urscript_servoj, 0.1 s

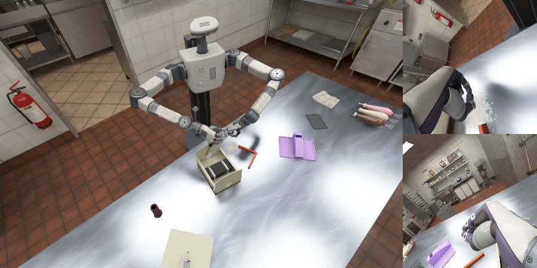R joints 100 52 -109 97 41 2 126, 659 -100 309, 12 94 -31, 99 -9 13, 0, tips 17 32 122, 22 43 123, 5 41 122, -10 39 74, -21 37 73. L joints 83 31 -103 90 122 -53 -97, 497 21 46, 22 -19 -96, 69 72 2, 0, tips 18 -39 106, 19 -52 108, 7 -43 71, -10 -41 62, -22 -39 57. Torso joints 630. Base. Camera 1259 -408 1075, -64 18 -75, 34 94 -7
servoj([1.7494, 0.9078, -1.8978, 1.6960, 0.7222, 0.0343, 2.2016]) # right
rq_move(255) # right
set_thumb([0.017, 0.032, 0.122]) # right
set_index([0.022, 0.043, 0.123]) # right
set_middle([0.005, 0.041, 0.122]) # right
set_ring([-0.010, 0.039, 0.074]) # right
set_little([-0.021, 0.037, 0.073]) # right
servoj([1.4533, 0.5335, -1.7978, 1.5684, 2.1299, -0.9335, -1.6895]) # left
rq_move(255) # left
set_thumb([0.018, -0.039, 0.106]) # left
set_index([0.019, -0.052, 0.108]) # left
set_middle([0.007, -0.043, 0.071]) # left
set_ring([-0.010, -0.041, 0.062]) # left
set_little([-0.022, -0.039, 0.057]) # left
set_torso([0.630])
set_base([0.000, 0.000, 0.0000])

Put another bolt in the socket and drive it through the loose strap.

servoj([1.7916, 0.8393, -2.0379, 1.6657, 0.7461, 0.0993, 2.2426]) # right
set_thumb([0.018, 0.036, 0.121]) # right
set_index([0.021, 0.040, 0.122]) # right
set_ring([-0.010, 0.041, 0.066]) # right
set_little([-0.020, 0.039, 0.060]) # right
servoj([1.4172, 0.6103, -1.7546, 1.6519, 2.0607, -0.7022, -1.7375]) # left
set_thumb([0.018, -0.040, 0.106]) # left
set_index([0.019, -0.051, 0.107]) # left
set_little([-0.021, -0.039, 0.057]) # left
set_torso([0.631])
set_base([0.000, 0.000, -0.0001])
